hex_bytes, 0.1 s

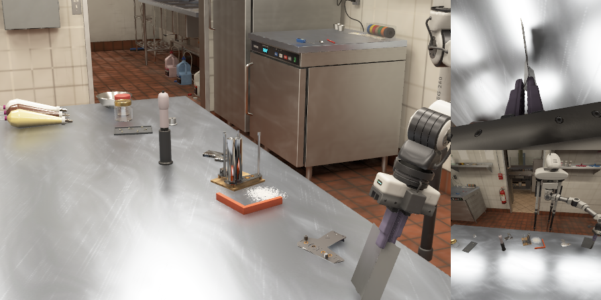R 295 505 1030, -30 95 -6, 94 31 17, 6. Base. Camera 648, 0 30 95, 100 1 0

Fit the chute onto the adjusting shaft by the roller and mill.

8237F87597E07A0947FF3800800800
